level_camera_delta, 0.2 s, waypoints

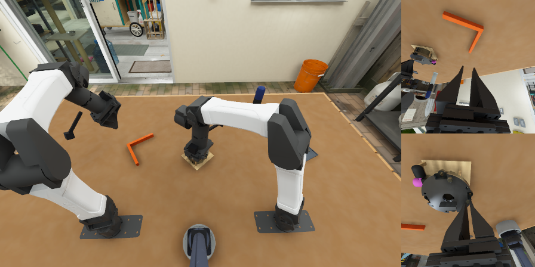R 12 564 386, -7 99 -13, 85 -1 -53, 8. L -337 459 444, 38 87 33, -65 -1 76, 21. Camera 1403, 0 75 66, 100 0 0

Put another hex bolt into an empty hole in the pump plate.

R499500498507500495496 L500500500
